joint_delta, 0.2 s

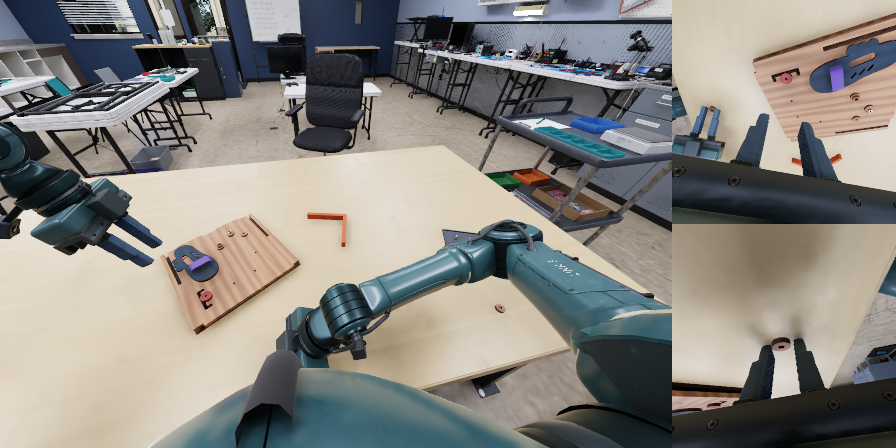R joints 63 29 -98 127 -128 54 -167, 262 57 16, 0 58 -82, -100 0 0, 23. L joints 94 65 -85 105 109 -85 131, 440 254 193, 1 -34 -94, 100 0 0, 34. Torso joints 317. Base. Head -12 42. Camera 111 -18 492, 73 -16 -67, -21 -98 0

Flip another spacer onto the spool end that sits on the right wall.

R500500500500500500500477 B500500500
